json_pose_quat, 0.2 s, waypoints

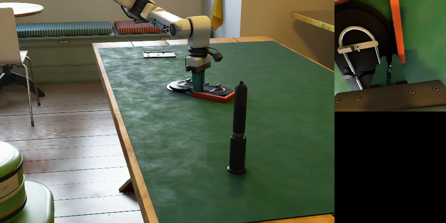R 785 -195 25, 2 -1 -100, -69 -72 -1, 11. Base. Camera 336 -1912 578, 18 92 -34, 98 -19 0
{"arm": {"position": [0.785, -0.195, 0.025], "rotation": [0.000, 0.928, -0.372, 0.008], "gripper": 0.011}, "base": [0.000, 0.000, 0.000]}

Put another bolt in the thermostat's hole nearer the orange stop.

{"arm": {"position": [0.785, -0.195, 0.026]}}
